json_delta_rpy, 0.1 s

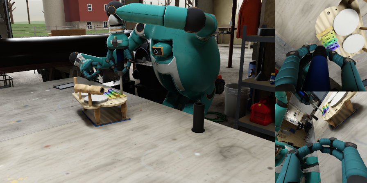R 474 -149 126, -8 95 -30, 66 -18 -73, 0, tips 0 -6 128, 12 5 130, -12 5 130. L 537 163 202, -5 1 -100, 69 -72 -4, 17, tips 0 18 145, 12 -18 146, -12 -14 147. Base. Camera 1105 1008 383, -59 -76 -26, -79 62 -3

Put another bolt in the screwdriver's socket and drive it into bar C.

{"right": {"position": {"x": -0.1, "y": 5.0, "z": -1.4}}, "left": {"position": {"x": -0.7, "y": 0.2, "z": -0.7}, "grip": 0.02}}
